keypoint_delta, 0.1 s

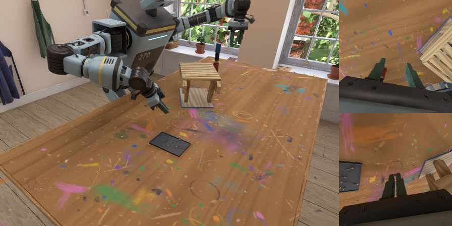R -9 484 862, 52 82 25, -9 -24 97, 6. L 406 281 1346, 0 100 -1, -91 0 -42, 52. Base. Camera 563, 1 50 86, 100 -2 0

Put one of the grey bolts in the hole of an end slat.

R505479543474511517479510505 L500500500 B500500500
